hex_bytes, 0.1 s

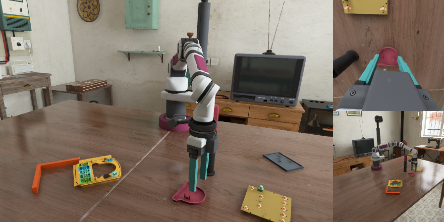R 93 359 520, 0 100 0, -55 0 -83, 54. Camera 416, 1 30 95, 100 -2 0

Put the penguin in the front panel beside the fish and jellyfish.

7DC80383E80080080052B
